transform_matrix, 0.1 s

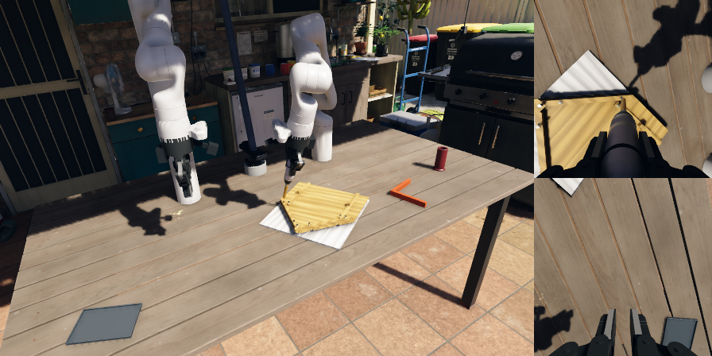R 439 -398 251, 0 0 -100, 94 -33 0, 14. L 404 -55 199, -36 0 -93, -90 26 35, 32. Camera 1196 -536 641, -80 39 -46, 47 88 -7
right matrix: 0.328 0.945 -0.002 0.439 0.945 -0.328 -0.002 -0.398 -0.003 -0.001 -1.000 0.251; gripper: 0.014
left matrix: -0.242 -0.901 -0.360 0.404 -0.966 0.257 0.004 -0.055 0.089 0.349 -0.933 0.199; gripper: 0.032

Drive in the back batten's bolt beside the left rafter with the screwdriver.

right matrix: 0.328 0.945 -0.001 0.439 0.945 -0.328 -0.002 -0.398 -0.003 0.000 -1.000 0.251
left matrix: -0.251 -0.938 -0.240 0.387 -0.966 0.257 0.007 -0.050 0.055 0.234 -0.971 0.204; gripper: 0.000
